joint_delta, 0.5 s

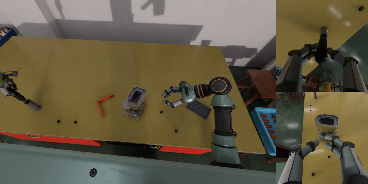R joints 5 11 113 63 -101 28, 439 -101 261, 6 77 -64, 100 -8 0, 14, tips 0 -16 146, 12 15 146, -12 15 146. L joints 34 55 42 33 -87 -4, 430 749 217, -5 17 -98, -84 -54 -6, 23, tips 0 21 145, 12 -16 146, -12 -22 147. Torso joints 811. Base. Camera 123 9 799, 54 5 -84, 10 -100 0

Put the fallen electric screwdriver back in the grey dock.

R500501500501501500499t500500500i500500500m500500500 L499492485495517497485t500491497i500503499m500513496 B500500500
